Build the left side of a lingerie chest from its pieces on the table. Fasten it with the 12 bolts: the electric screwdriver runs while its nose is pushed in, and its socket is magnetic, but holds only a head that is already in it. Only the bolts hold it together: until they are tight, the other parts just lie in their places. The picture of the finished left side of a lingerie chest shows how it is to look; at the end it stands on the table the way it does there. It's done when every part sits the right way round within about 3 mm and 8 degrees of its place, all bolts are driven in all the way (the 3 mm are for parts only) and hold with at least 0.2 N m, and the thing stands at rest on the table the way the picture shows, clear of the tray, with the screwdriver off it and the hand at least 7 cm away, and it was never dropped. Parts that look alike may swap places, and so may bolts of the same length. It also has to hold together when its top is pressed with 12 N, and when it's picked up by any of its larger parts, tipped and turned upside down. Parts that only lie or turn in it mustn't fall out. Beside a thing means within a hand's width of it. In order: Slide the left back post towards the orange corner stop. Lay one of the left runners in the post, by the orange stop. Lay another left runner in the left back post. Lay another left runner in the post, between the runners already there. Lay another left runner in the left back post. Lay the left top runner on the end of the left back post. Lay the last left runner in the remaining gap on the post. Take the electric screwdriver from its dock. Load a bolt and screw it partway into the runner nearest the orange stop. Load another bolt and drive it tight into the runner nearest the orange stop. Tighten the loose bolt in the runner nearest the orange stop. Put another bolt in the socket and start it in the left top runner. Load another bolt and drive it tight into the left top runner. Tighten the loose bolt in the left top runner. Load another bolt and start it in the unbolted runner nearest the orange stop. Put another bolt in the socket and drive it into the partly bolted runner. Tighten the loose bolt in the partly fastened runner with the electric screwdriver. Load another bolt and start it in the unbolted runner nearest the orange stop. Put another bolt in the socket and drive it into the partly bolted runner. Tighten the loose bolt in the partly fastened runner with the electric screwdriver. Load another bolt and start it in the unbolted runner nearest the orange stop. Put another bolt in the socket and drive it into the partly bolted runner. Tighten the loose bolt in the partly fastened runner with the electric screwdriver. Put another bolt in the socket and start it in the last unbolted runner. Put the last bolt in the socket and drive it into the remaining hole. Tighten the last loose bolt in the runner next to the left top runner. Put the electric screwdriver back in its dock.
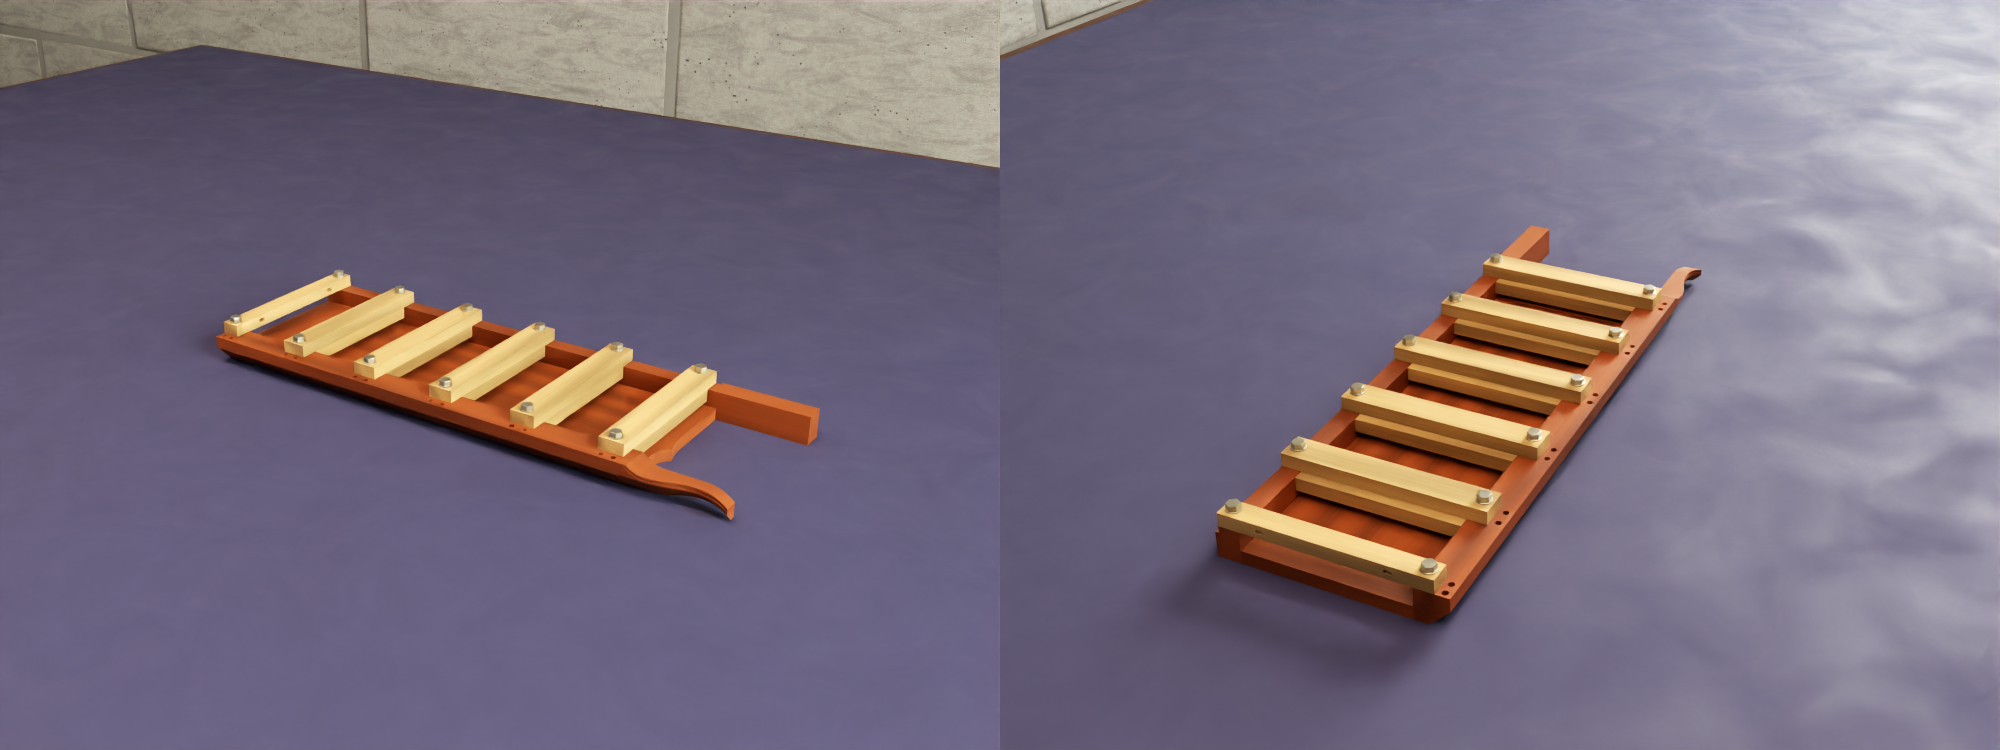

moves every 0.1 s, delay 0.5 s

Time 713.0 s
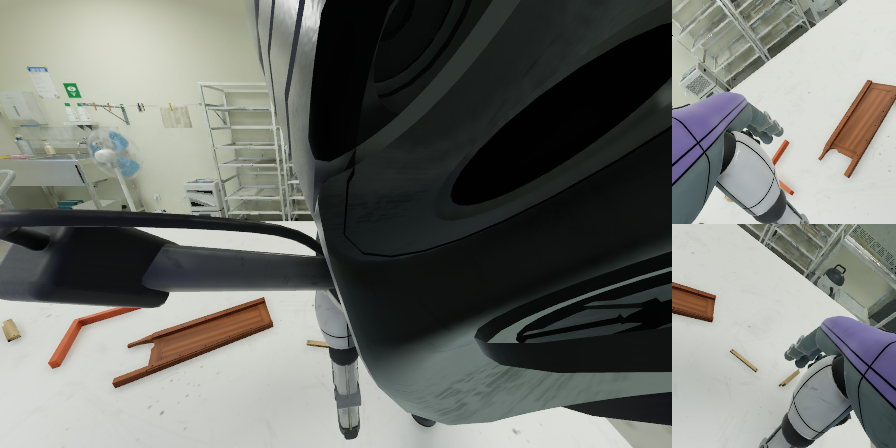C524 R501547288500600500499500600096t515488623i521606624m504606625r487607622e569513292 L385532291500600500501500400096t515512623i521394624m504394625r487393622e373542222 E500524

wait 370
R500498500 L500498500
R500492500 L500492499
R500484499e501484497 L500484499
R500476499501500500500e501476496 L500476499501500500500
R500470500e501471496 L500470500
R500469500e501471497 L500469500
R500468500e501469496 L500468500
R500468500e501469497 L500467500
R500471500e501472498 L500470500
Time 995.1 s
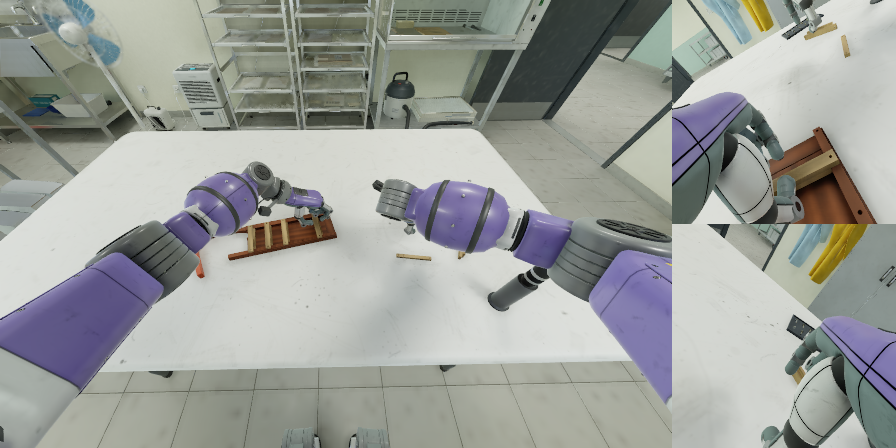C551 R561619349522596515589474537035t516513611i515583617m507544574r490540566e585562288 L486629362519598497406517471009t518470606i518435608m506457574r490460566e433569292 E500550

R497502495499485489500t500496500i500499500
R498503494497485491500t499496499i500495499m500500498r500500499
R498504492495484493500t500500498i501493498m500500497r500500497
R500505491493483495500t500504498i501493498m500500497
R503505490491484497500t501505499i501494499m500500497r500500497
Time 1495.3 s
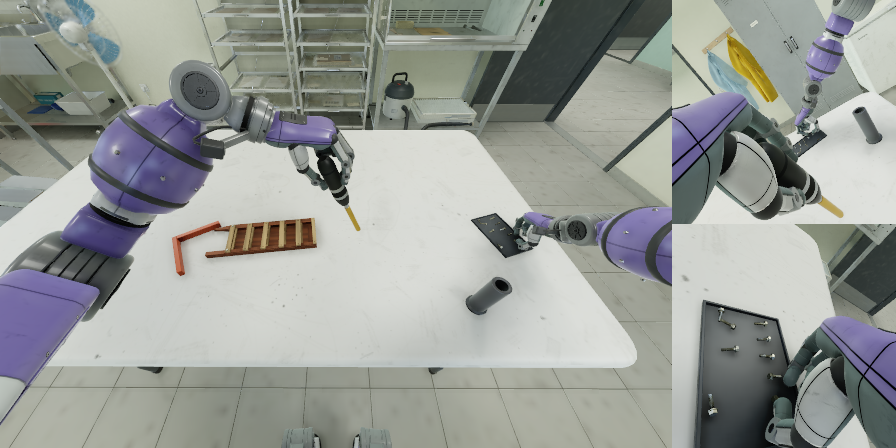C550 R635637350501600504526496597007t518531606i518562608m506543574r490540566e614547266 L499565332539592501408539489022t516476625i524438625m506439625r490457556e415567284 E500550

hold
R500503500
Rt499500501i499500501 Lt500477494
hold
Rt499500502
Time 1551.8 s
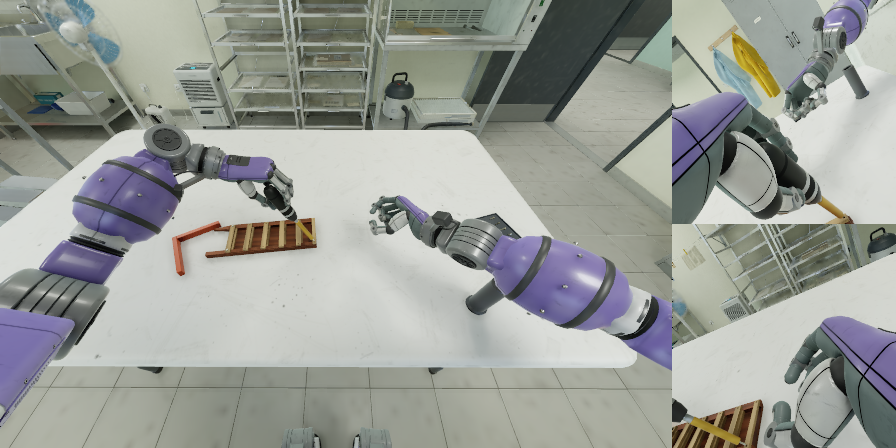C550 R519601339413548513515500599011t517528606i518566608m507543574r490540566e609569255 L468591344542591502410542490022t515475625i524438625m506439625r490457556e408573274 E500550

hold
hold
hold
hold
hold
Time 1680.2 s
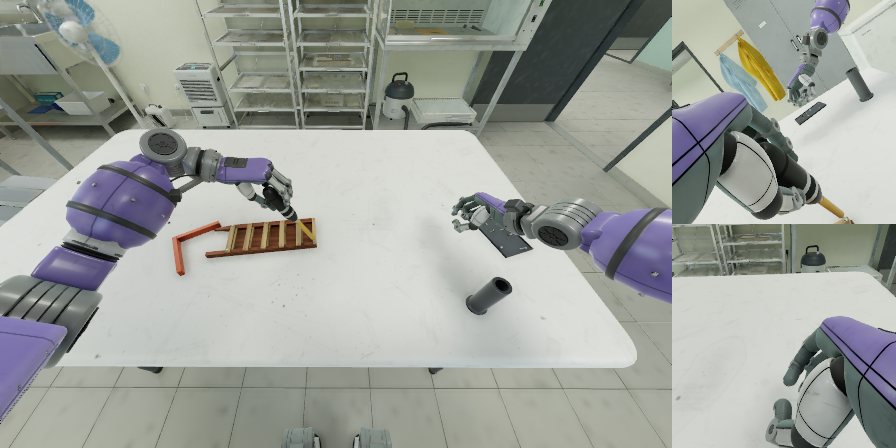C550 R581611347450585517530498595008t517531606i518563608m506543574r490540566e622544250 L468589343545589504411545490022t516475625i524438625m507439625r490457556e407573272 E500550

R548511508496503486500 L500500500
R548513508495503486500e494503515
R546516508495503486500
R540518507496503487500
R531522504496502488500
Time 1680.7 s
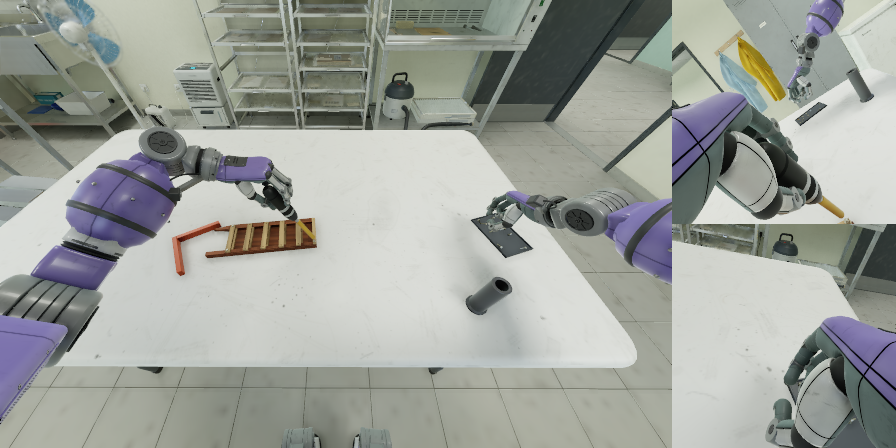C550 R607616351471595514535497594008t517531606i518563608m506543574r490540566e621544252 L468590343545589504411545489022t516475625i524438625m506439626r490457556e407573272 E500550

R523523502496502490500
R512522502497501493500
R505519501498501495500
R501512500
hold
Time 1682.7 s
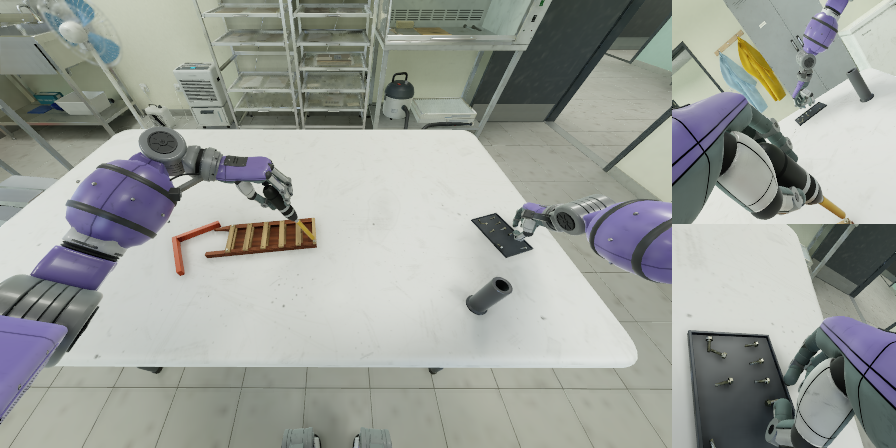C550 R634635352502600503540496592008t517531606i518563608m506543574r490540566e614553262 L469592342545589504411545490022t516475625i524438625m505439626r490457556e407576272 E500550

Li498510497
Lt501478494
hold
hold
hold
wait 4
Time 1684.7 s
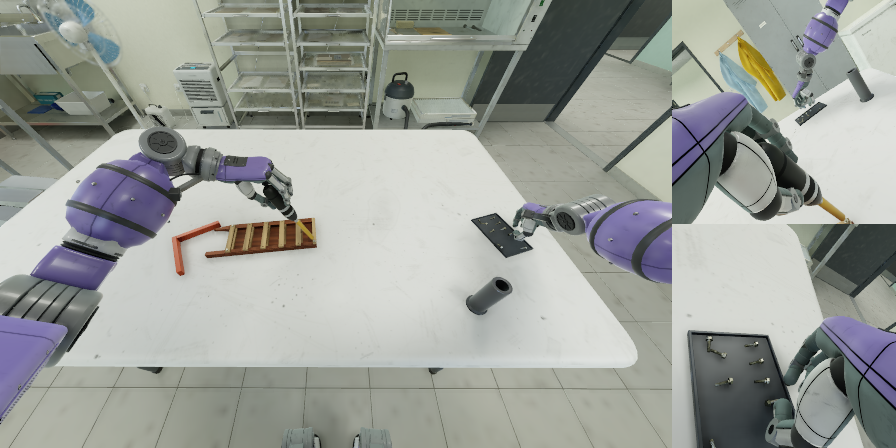C550 R634635352502600503540496592008t517531606i518563608m506543574r490540566e614553262 L469592342545589504411545490022t514475624i524438625m505439626r490457556e407576272 E500550

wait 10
Li498510496
hold
hold
hold
Lt503478494
hold
hold
hold
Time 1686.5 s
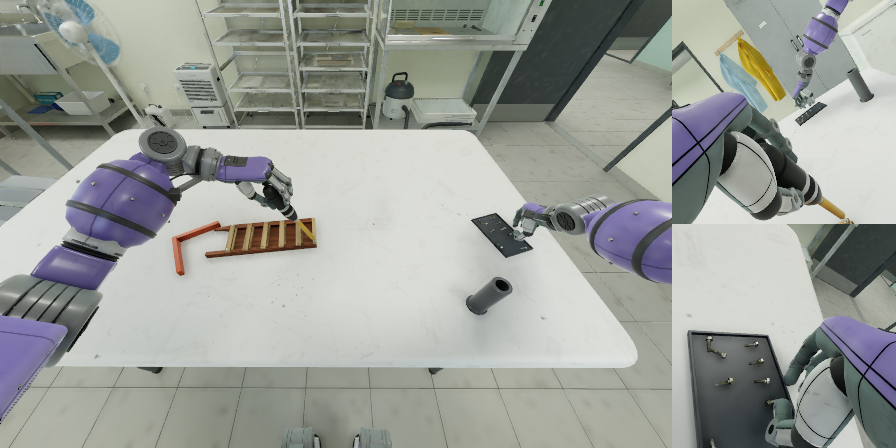C550 R634635352502600503540496592008t517531606i518563608m506543574r490540566e614553262 L469592342545589504411545490022t514476624i524438625m505439626r490457556e407576272 E500550

hold
Lt501477494
hold
hold
hold
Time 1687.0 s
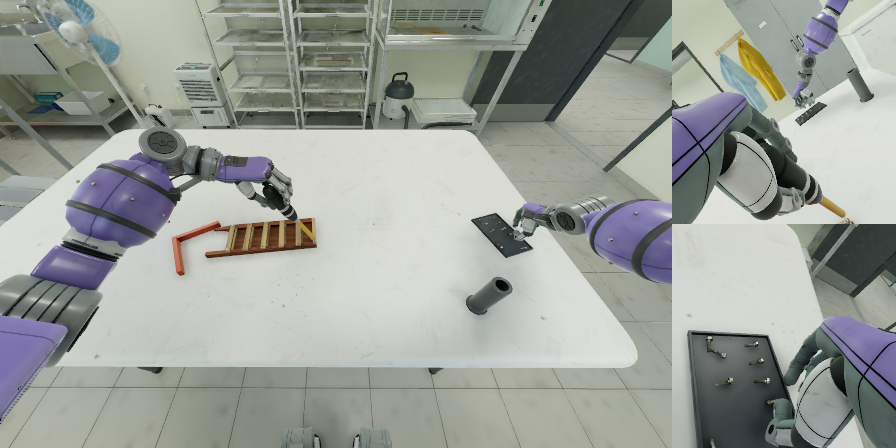C550 R634635352502600503540496592008t517531606i518563608m506543574r490540566e614553262 L469592342545589504411545490022t515476625i524438625m505439626r490457556e407576272 E500550

hold
hold
hold
hold
hold
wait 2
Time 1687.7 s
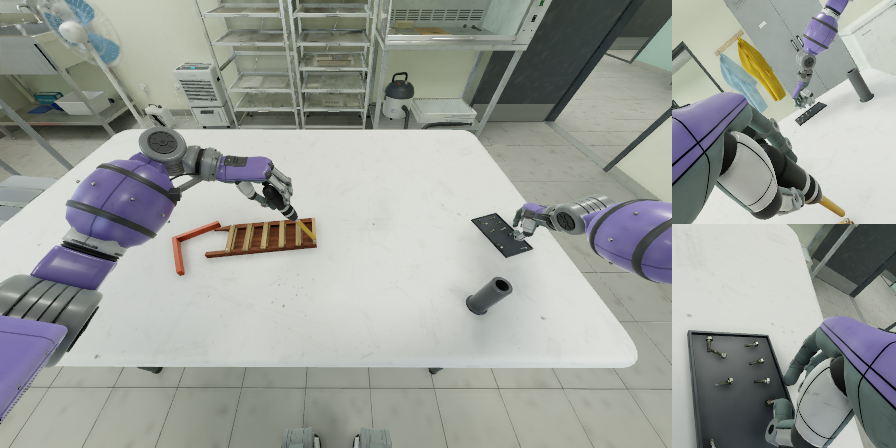C550 R634635352502600503540496592008t517531606i518563608m506543574r490540566e614553262 L469592342545589504411545490022t515476625i524438625m505439626r490457556e407576272 E500550

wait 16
R500501500 L502497499
R500504500 L510492498
R500507501 L519486495e501496503
R500509501 L527480492500500501500
R500510501501500500500 L532475491
R500509500 L535473490
R500507500 L535472490500501501500m501511495
R500505500 L531473489
R500504500 L526475488
R500504500 L522478490499500500500t501477493i499509497
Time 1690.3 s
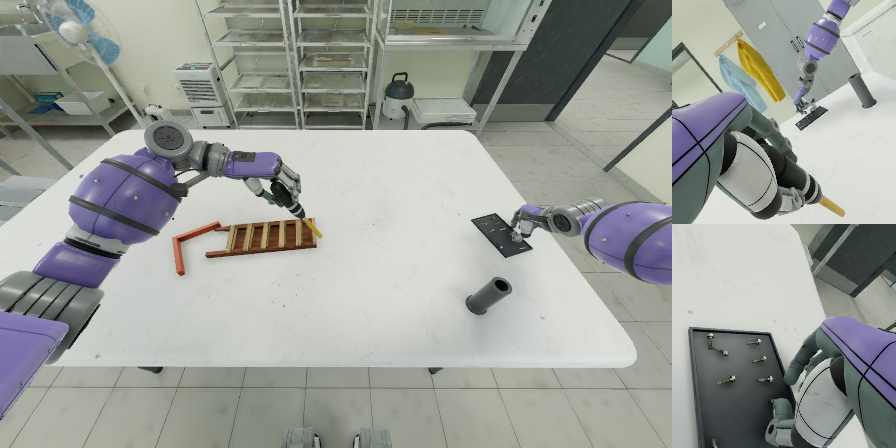C550 R633635355502600503539497592008t517531606i518563608m506543574r490540566e612553265 L477584341544590504411544489022t515476625i524438625m505439626r490457556e408572274 E500550

R500504499 L520481493
R500504499 L516486496
L511489498
L506494499
Ri500499501
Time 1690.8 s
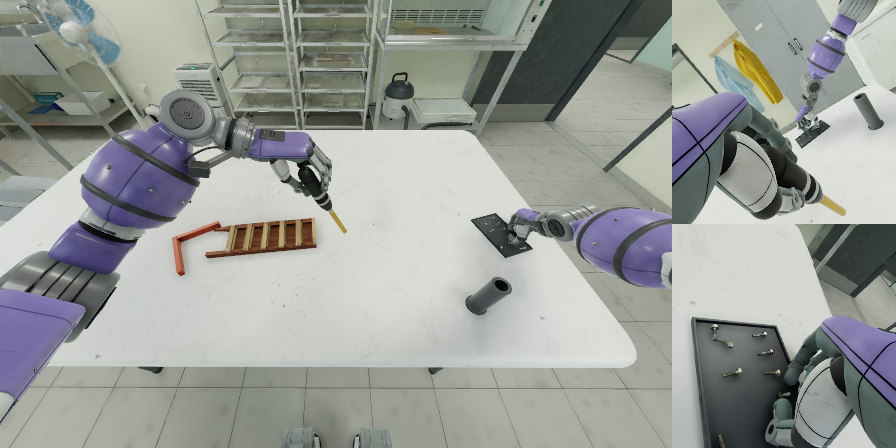C550 R633638355502600504539496592008t517531606i518563608m506543574r490540566e611555266 L492571335542590504410543490022t515476625i524438625m507439626r490457556e412569280 E500550

Rt501500502 Lt502477493
hold
hold
hold
Ri499499500 Lt503477493
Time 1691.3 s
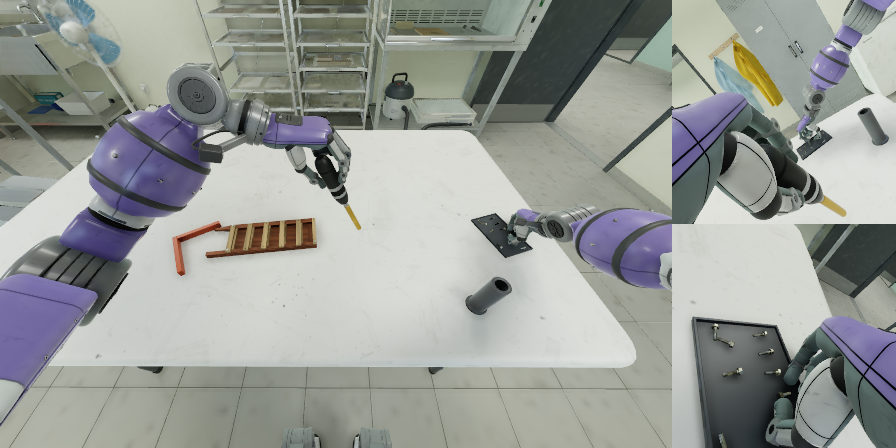C550 R633638355502600504539495592008t517531605i518564607m506543574r490540566e611555266 L499566333542591503410542490022t514476625i524438625m507439626r490457556e415568283 E500550

hold
Rt500499502
Rt500501501i500497500
Rt500504501i500495500
Rt500504500i501495500
Ri501495500
Rt500502500i500495500
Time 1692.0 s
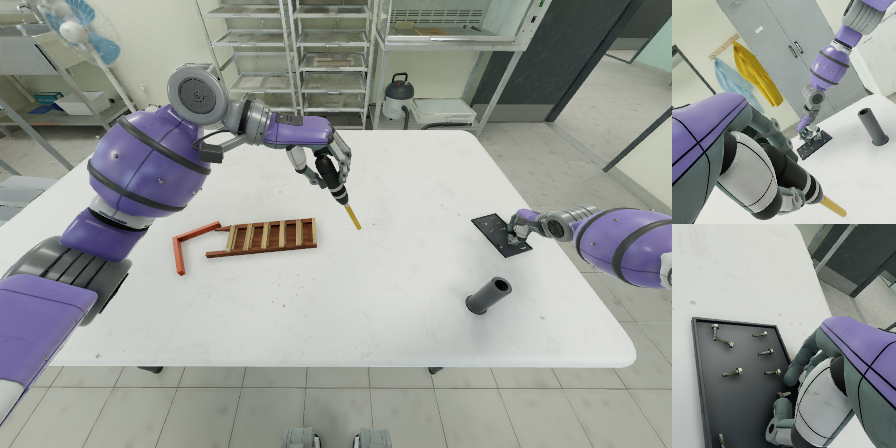C550 R633638355501600504540496592007t517531606i518563608m506543574r490540566e611555266 L499566333542591503410542490022t515476625i524438625m507439626r490457556e415568283 E500550

Ri500495500
Rt500502501i500496501
R500504499i500496501
Rt500502501 Lm499512494
Rt500503500i500497500
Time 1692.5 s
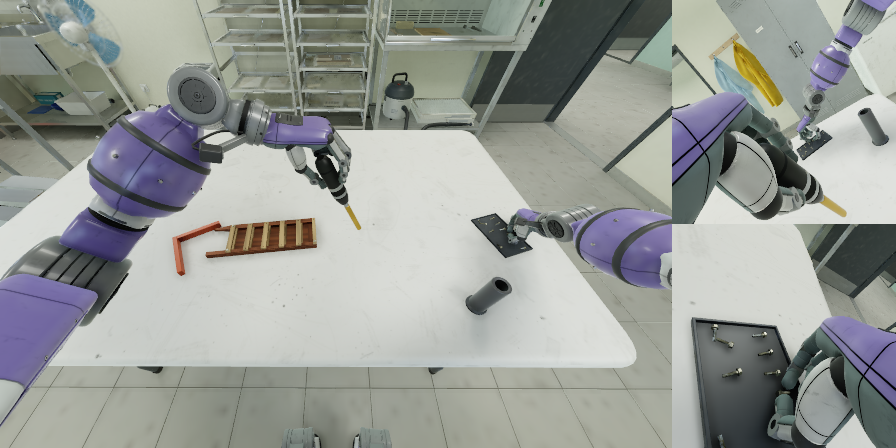C550 R633638355502600505539495592000t517536606i519557608m506543574r490540566e611555266 L499566333542591503410542490022t516475625i524438625m507439626r490457556e415568283 E500550

Rt500504500
R500503499t500499500i500499500
R500501499t500501499i500498499m500500499r500500499 Lm499511495
R500498499t501503498i501495498m500500497r500500497
R500495499i501495497
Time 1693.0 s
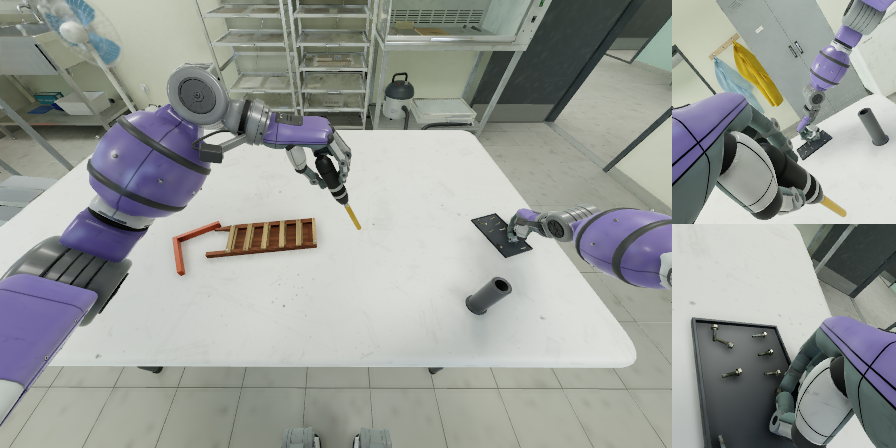C550 R633638355501600505540495592000t517538606i519553608m506543574r490540566e611555266 L499566333542591503410542490022t516476625i524438625m507439626r490457556e415568283 E500550

R500492500t501505498i501495497m500500497r500500497
R500491500m500500497r500500497
R500493500m500500497
Ri501495497m500500497r500500497
Rm500500497r500500497
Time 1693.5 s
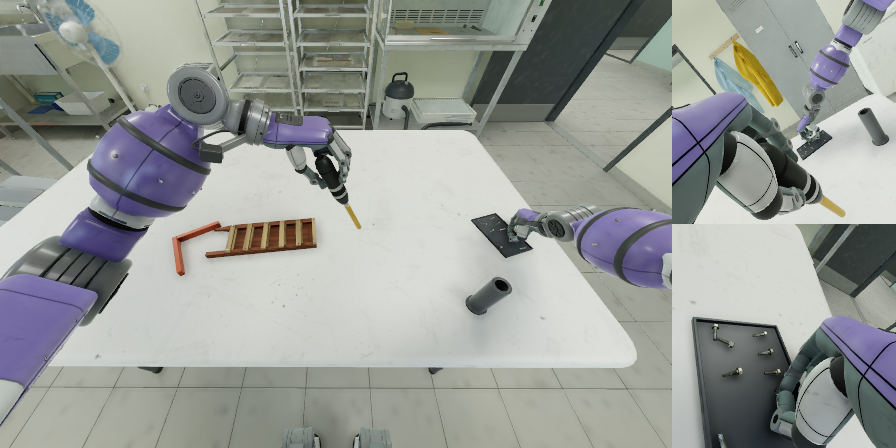C550 R633637355502600504539496592000t518539606i519551608m506543571r490540564e611554265 L499566333542591503410542490022t516476624i524438625m506439626r490457556e415568283 E500550

Rm500500497
Rm500500497r500501497
Rt500504499i501496498
Rt500503499i501497498m500501498
Rt500502499m500501500r500502500
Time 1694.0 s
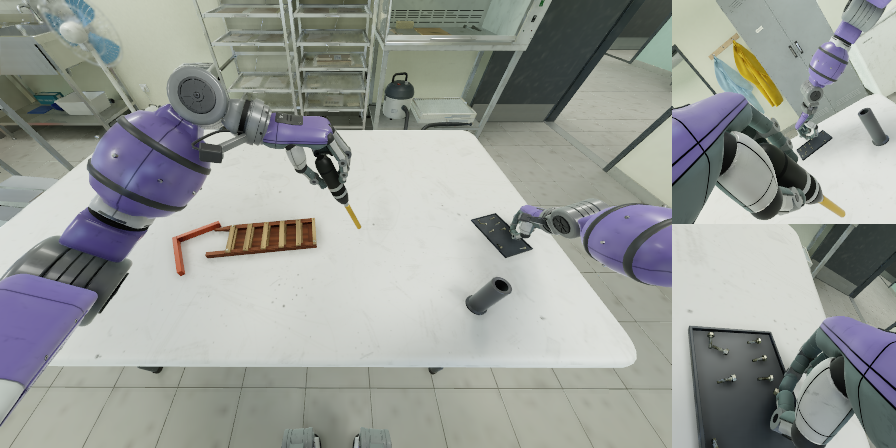C550 R633635355502600504539496592000t518539606i519551608m506543567r490540560e613553264 L499566333542591503410542490022t516476624i524438625m506439626r490457556e415568283 E500550

Rm500501501r500501501
Rt500501499i500498498m500500503r500500502
Rr500499503
Ri500498499m500499503
Rt500501500r500500502
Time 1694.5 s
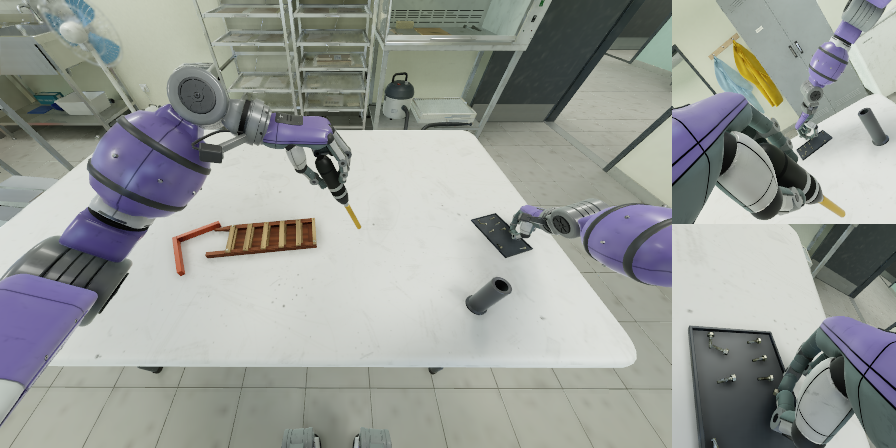C550 R633635355502600504539496592000t518539606i520552608m506544564r490541557e613553264 L499566333542591503410542490022t516476624i524438625m506439626r490457556e415568283 E500550

Rm500500502r500500502
Rm500500502
hold
hold
hold
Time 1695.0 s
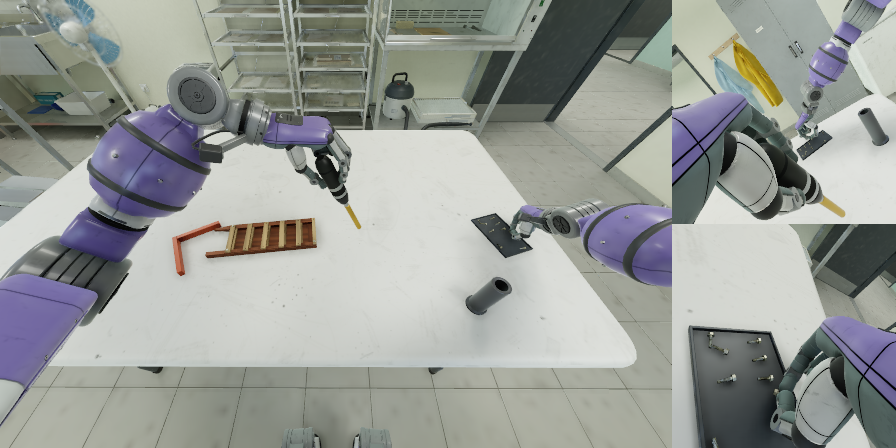C550 R633635355502600504539496592000t518539606i519552608m506543567r490541560e613553264 L499566333542591503410542490022t516476624i524438625m506439626r490457556e415568283 E500550

hold
hold
Rm500500501r500500501
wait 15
Rt501500500
hold
hold
Rt499501500
Rt499501500
hold
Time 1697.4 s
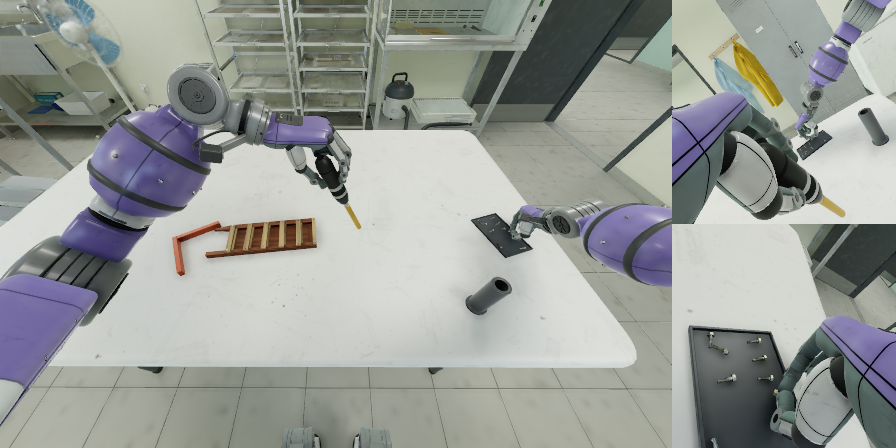C550 R633635355502600504539496592000t518539606i519552608m506543570r490541562e613553264 L499566333542591503410542490022t516476624i524438625m506439626r490457556e415568283 E500550

hold
hold
hold
hold
hold
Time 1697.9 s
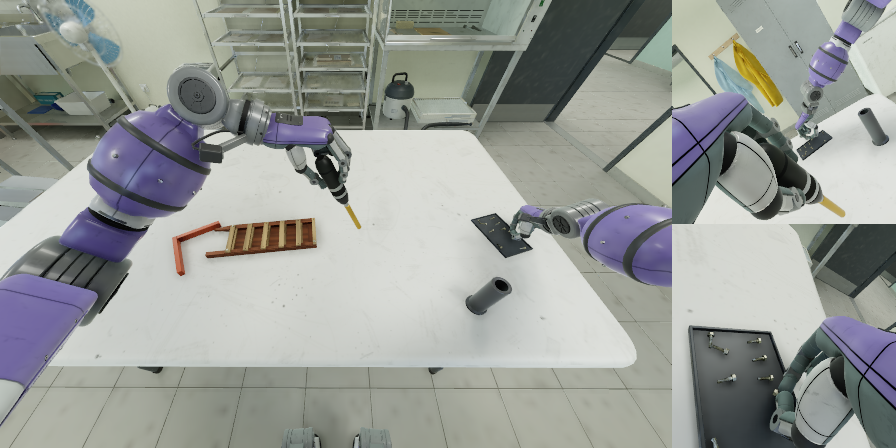C550 R633635355502600504539496592000t517538607i519551608m506543570r490541562e613553264 L499566333542591503410542490022t516476624i524438625m506439626r490457556e415568283 E500550

hold
R499496500
R498488500502499502500 Lt501477493
R491482500505497504500
R481480499508496507500
R468482499509495510500
R458484498510495511500
R451487496510495511500
R447488495510495511500
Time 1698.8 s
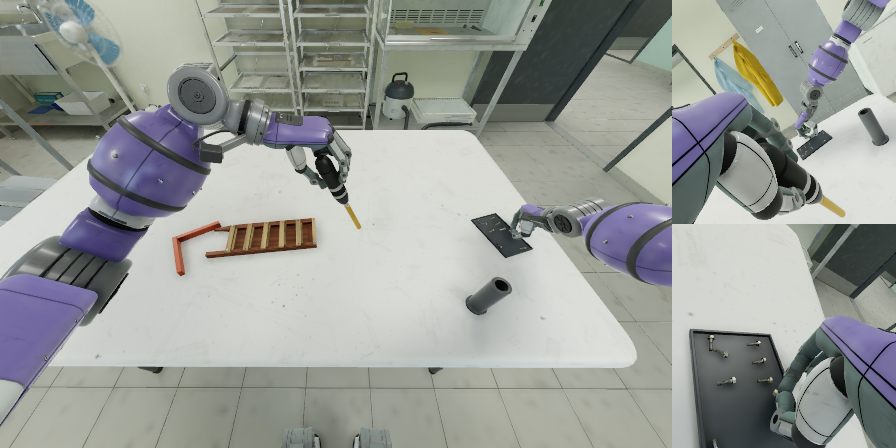C550 R632632355500600506539495592000t517538607i519551608m506543570r490541562e615551262 L499566333542591503410542490022t516476624i524438625m506439626r490457556e415568283 E500550

R447490494508496512500e504501488
R448492494508496512500
R450493493507497512500
R448495493507497512500t501502499
R447494493507498512500
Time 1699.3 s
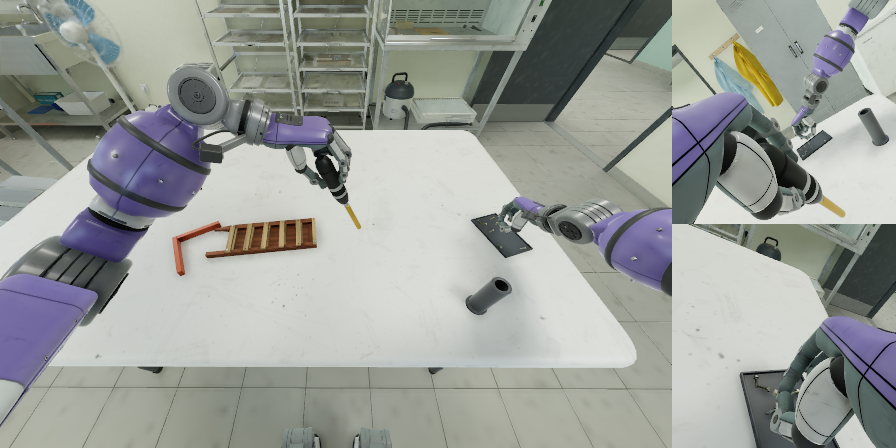C550 R612623354482596522532485593000t517538607i519551608m506543570r490541562e620549252 L499566333542591503410542490022t515475624i524438625m506439626r490457556e415568283 E500550

R446495491507498512500
R446496490506499512500
R446497491506499513500e488530493
R449497490506500514500
R452496487506501514500
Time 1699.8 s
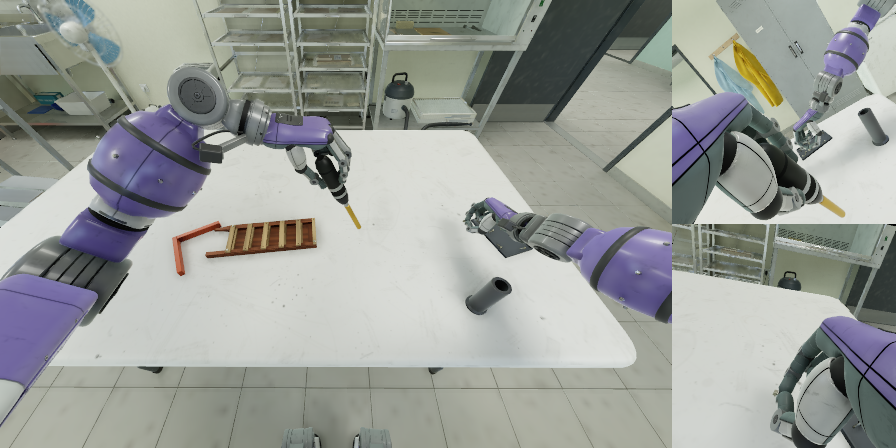C550 R584619351462587533531479593000t518538607i519551608m506543570r490541562e619555247 L499566333542591503410542490022t515475624i524438625m506439626r490457556e415568283 E500550

R453495483506502515500
R452495480506503516500e474540478
R452496479505504516500
R455496479505505516500
R459497480505506516500
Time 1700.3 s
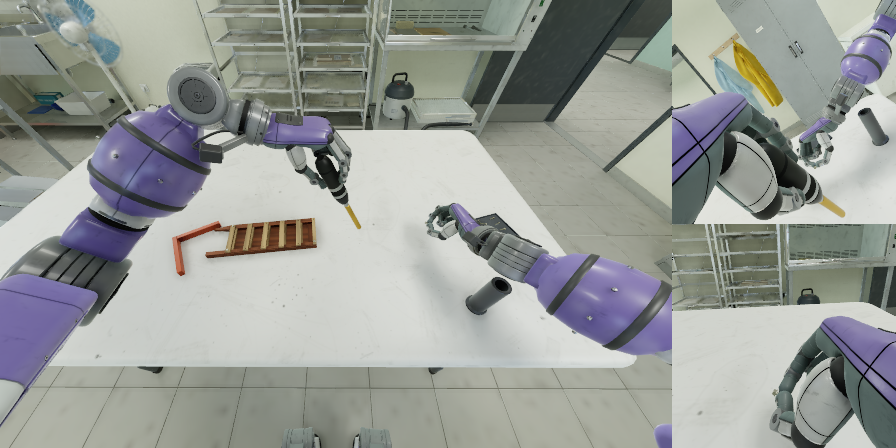C550 R556616347444572541535476591000t518538607i519551608m506543570r490541562e613571242 L499566334542591503410542490022t515475624i524438625m506439626r490457556e415568283 E500550

R465498481504507515500
R469497484504508514500
R475496489504508513500
R479496495503508511500
R482497500502507509500e456514487
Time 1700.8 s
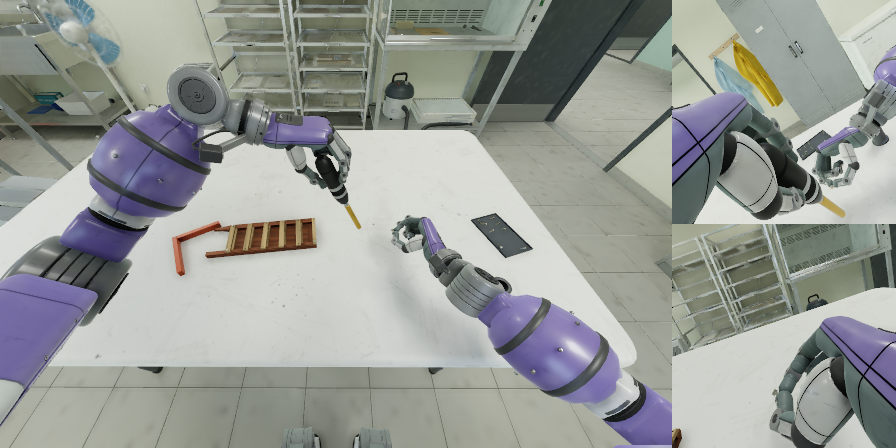C550 R532612337430550551547479586000t518538607i519551608m506543570r490541562e595592228 L498566333542591503410542490022t515475624i524438625m506439626r490457556e415568283 E500550

R484496504502505507500
R487497506
R491497505500501501500 Li497509497
Rt500502499
R498499501
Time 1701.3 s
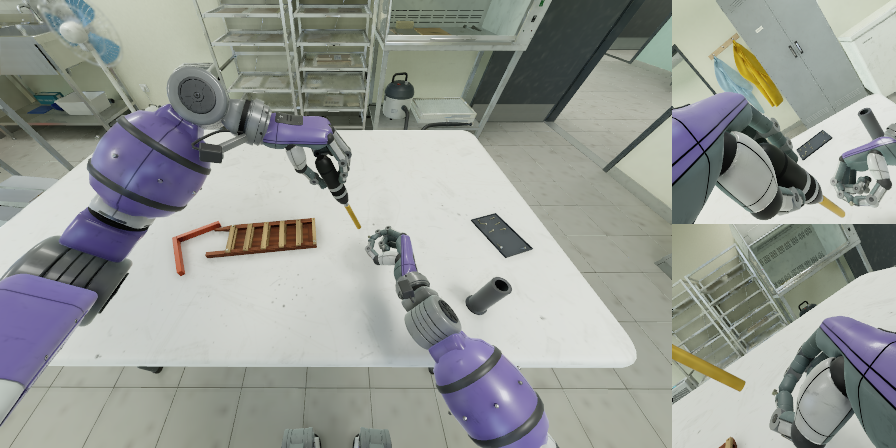C550 R519610332429530563562487577000t518539607i519551608m506543570r490541562e570604215 L499566333542591503410542490022t515475624i524438625m506439626r490457556e415568283 E500550

hold
R500500500
hold
hold
hold
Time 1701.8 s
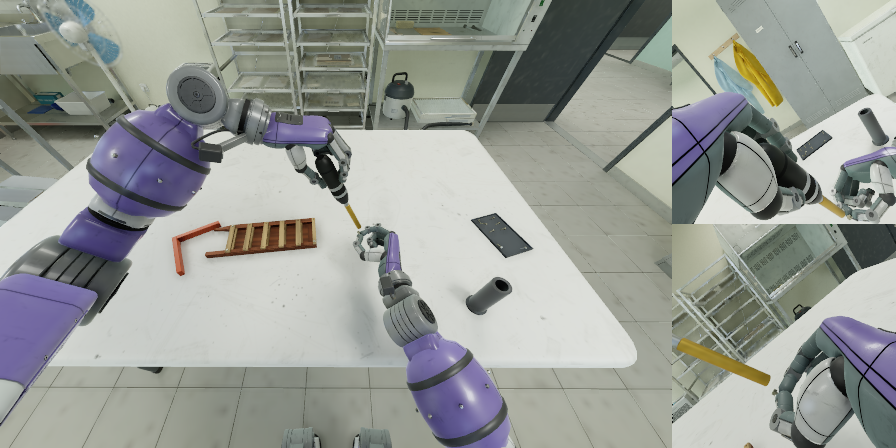C550 R514611332430526566566489574000t518539607i519551608m506543570r490541562e563608215 L499568332542591503410542490022t516475624i523438625m506439626r490457556e415570282 E500550

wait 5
Lt500478493i499509497
hold
hold
hold
R500499500500500498500 Lm500512494
R501498502500501494500
R502497503500501490500e509499509
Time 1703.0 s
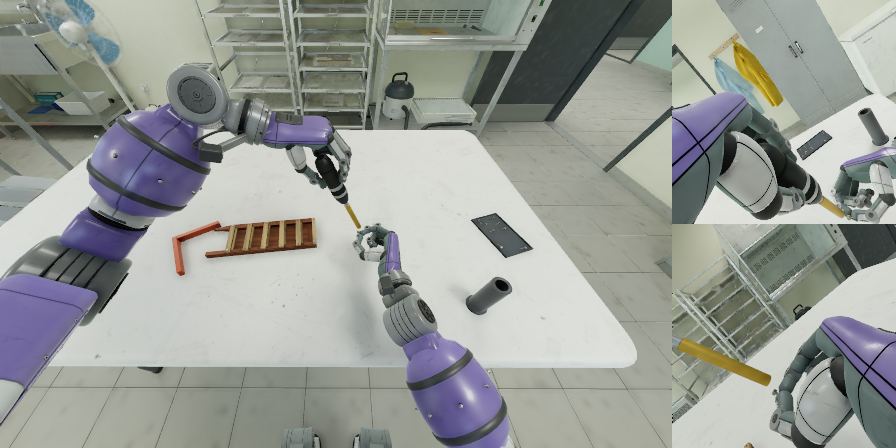C550 R514608334430526566566489575000t518539607i519551608m506543570r490541562e563606216 L499566333542591503410542490022t515476624i523438625m506439626r490457556e415568283 E500550

R502497503500501488500
R503497503500501489500 Lt502477494
R502497502500501494500
R500497502
hold
